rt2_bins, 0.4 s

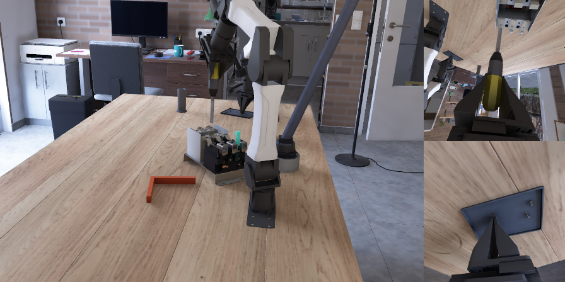R 179 -587 778, -1 -1 -100, 90 -43 0, 1. L 233 0 1047, 33 -55 -77, 86 52 0, 30. Camera 65 1336 1302, 12 -94 -33, -99 -14 3

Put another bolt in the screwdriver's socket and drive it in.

0 133 129 144 126 124 129 255 133 122 138 119 125 130 187
